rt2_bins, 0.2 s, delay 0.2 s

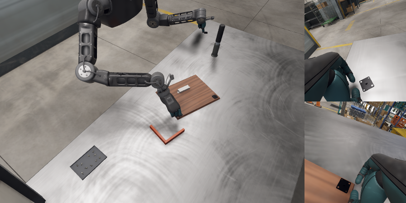R 596 -279 33, 8 19 -98, 91 -41 0, 7, tips 18 31 107, 18 63 108, 6 44 74, -10 40 66. L 343 567 20, 18 10 -98, 49 -87 0, 7, tips 18 -32 106, 18 -63 108, 6 -44 74, -10 -41 66. Base. Camera 903 -928 962, -37 53 -76, 81 58 0

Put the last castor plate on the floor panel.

0 128 128 128 128 128 128 236 128 128 128 128 128 128 128 128 128 128 128 128 135 136 121 128 128 130 237 128 128 128 128 128 128 128 128 128 128 128 128 128 128 128
